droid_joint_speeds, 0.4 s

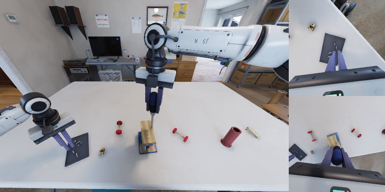R joints 117 14 -99 79 -64 93 84, 472 -37 231, 0 0 -100, -35 -94 0, 30. L joints 44 63 -38 109 74 -104 86, 418 362 44, 0 0 -100, -78 63 0, 9. Torso joints 266. Base. Camera 158 0 496, 84 0 -54, 0 -100 0

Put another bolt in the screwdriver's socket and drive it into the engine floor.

[0.00, 0.00, 0.00, 0.00, 0.00, 0.00, 0.00, 1.00, -0.08, 0.01, -0.06, 0.07, -0.04, 0.11, 0.06, 0.93, 0.001, 0.000, 0.000, 0.000]
